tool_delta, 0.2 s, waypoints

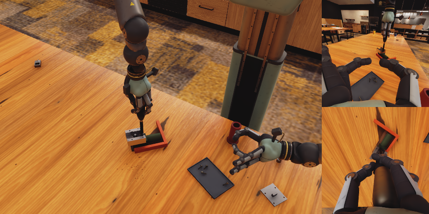R -82 727 775, -4 100 5, 77 6 -64, 26, tips 0 -6 144, 23 1 146, 0 37 145, -23 0 146. L 232 733 615, -97 0 22, 22 0 97, 16, tips 0 18 129, 23 -102 129, 0 -16 131, -23 -101 131. Base. Camera 1679, 0 69 73, 100 0 0

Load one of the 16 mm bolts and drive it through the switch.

R500500507500500500486t500517491i500500500m500476494r500500500 L500500500500500500501t500499500i500499500m500501500r500498498 B500500500
